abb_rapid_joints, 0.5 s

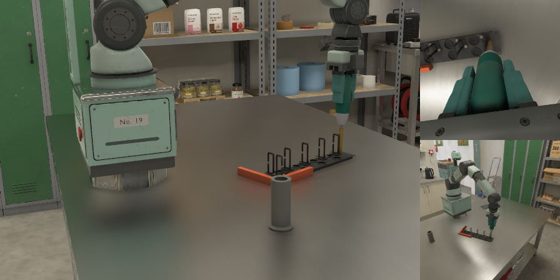R joints 8 53 9 79 -11 51 73, 571 -55 163, -4 -1 -100, 92 38 -4, 36. Camera -203 -1332 449, 29 92 -26, 95 -31 -3
MoveAbsJ [7.9,53.0,9.5,78.9,-10.9,51.4,72.5], vmax, fine, tool0;
g_MoveTo 36.0;

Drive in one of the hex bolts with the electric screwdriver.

MoveAbsJ [7.9,53.6,9.5,79.5,-11.0,49.9,72.6], vmax, fine, tool0;
g_MoveTo 25.9;
